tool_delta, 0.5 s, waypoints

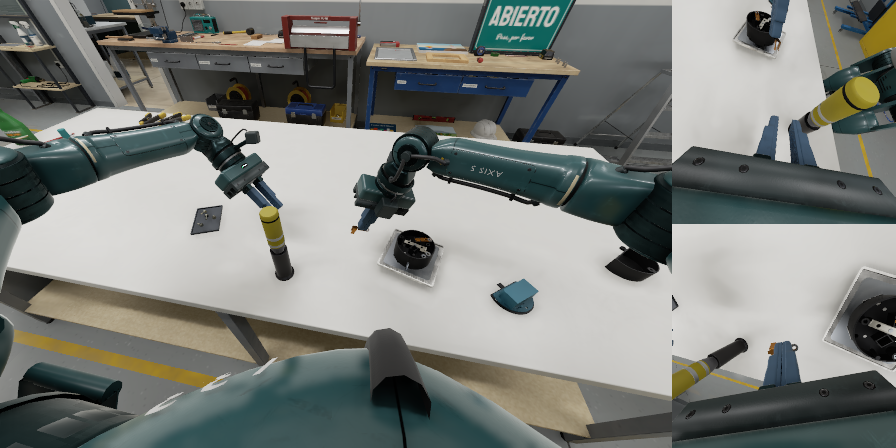R 64 390 387, -32 94 10, 95 31 7, 0. L -145 370 423, 64 69 -34, -38 -9 -92, 17. Base. Camera 522, 0 71 70, 100 0 0

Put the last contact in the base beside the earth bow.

R483568480479498560500 L500500500
